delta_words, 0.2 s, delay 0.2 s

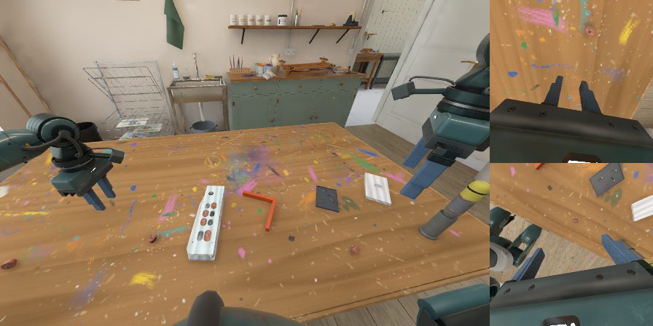R 319 214 251, -8 100 -1, 64 6 77, 110. L -383 363 317, 0 100 -1, -2 -1 -100, 33. Base. Camera 1271, 0 60 80, 100 0 0

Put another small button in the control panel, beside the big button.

R right 4 up 5 away 1 cw 5 tipright 4 L right 0 B500500500
